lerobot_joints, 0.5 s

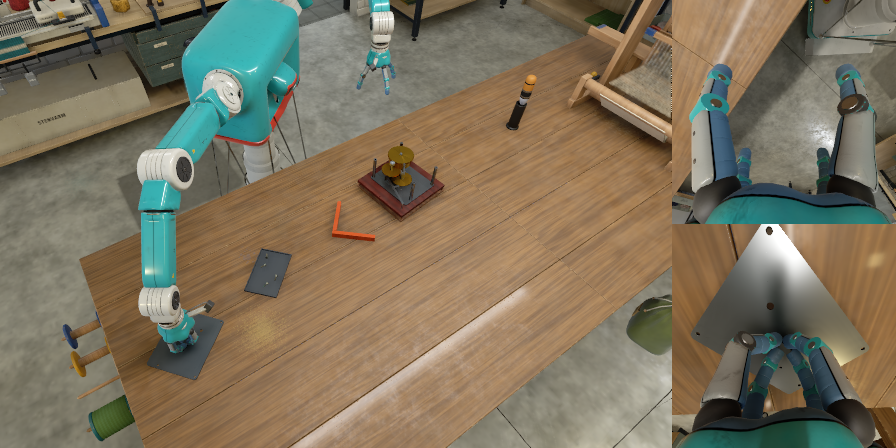R joints 43 103 -118 55 -14 51 -163, 124 -824 777, 0 0 -100, -3 -100 0, 12, tips 0 -12 122, 7 0 123, 0 13 122, -8 0 122. L joints 113 62 -108 117 -72 65 -69, 406 203 925, 0 0 -100, -74 -68 0, 126, tips 0 73 123, 73 0 123, 0 -73 123, -73 0 123. Torso joints 380. Base. Camera 609 -1166 1845, -15 60 -79, 97 25 0
{"right_j1.pos": 42.8, "right_j2.pos": 103.5, "right_j3.pos": -118.0, "right_j4.pos": 54.8, "right_j5.pos": -14.1, "right_j6.pos": 50.7, "right_j7.pos": -163.4, "right_grip.pos": 9, "right_thumb_x.pos": 0.0, "right_thumb_y.pos": -12.2, "right_thumb_z.pos": 122.0, "right_index_x.pos": 7.1, "right_index_y.pos": 0.0, "right_index_z.pos": 123.3, "right_middle_x.pos": 0.0, "right_middle_y.pos": 13.0, "right_middle_z.pos": 122.5, "right_ring_x.pos": -8.0, "right_ring_y.pos": 0.0, "right_ring_z.pos": 122.4, "left_j1.pos": 113.2, "left_j2.pos": 61.7, "left_j3.pos": -107.9, "left_j4.pos": 117.2, "left_j5.pos": -72.1, "left_j6.pos": 64.7, "left_j7.pos": -69.2, "left_grip.pos": 100, "left_thumb_x.pos": 0.0, "left_thumb_y.pos": 73.0, "left_thumb_z.pos": 123.2, "left_index_x.pos": 73.0, "left_index_y.pos": 0.0, "left_index_z.pos": 123.0, "left_middle_x.pos": 0.0, "left_middle_y.pos": -72.7, "left_middle_z.pos": 123.3, "left_ring_x.pos": -72.7, "left_ring_y.pos": 0.0, "left_ring_z.pos": 123.3, "t1.pos": 380.5, "forward.pos": 0.0, "left.pos": 0.0, "turn_left.pos": 0.0}

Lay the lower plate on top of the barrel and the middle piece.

{"right_j1.pos": 48.2, "right_j2.pos": 111.0, "right_j3.pos": -114.2, "right_j4.pos": 58.6, "right_j5.pos": -25.4, "right_j6.pos": 55.5, "right_j7.pos": -157.7, "right_grip.pos": 0, "right_thumb_x.pos": 0.0, "right_thumb_y.pos": 5.7, "right_thumb_z.pos": 110.8, "right_index_x.pos": -21.0, "right_index_y.pos": 0.0, "right_index_z.pos": 101.3, "right_middle_x.pos": 1.0, "right_middle_y.pos": -13.0, "right_middle_z.pos": 104.5, "right_ring_x.pos": 17.9, "right_ring_y.pos": 0.0, "right_ring_z.pos": 101.6, "left_j1.pos": 113.2, "left_j2.pos": 61.8, "left_j3.pos": -108.0, "left_j4.pos": 117.2, "left_j5.pos": -72.1, "left_j6.pos": 64.6, "left_j7.pos": -69.2, "left_grip.pos": 100, "left_thumb_x.pos": 0.0, "left_thumb_y.pos": 72.8, "left_thumb_z.pos": 123.3, "left_index_x.pos": 72.8, "left_index_y.pos": 0.0, "left_index_z.pos": 123.2, "left_middle_x.pos": 0.0, "left_middle_y.pos": -72.3, "left_middle_z.pos": 123.3, "left_ring_x.pos": -72.3, "left_ring_y.pos": 0.0, "left_ring_z.pos": 123.3, "t1.pos": 380.6, "forward.pos": 0.0, "left.pos": 0.0, "turn_left.pos": 0.0}
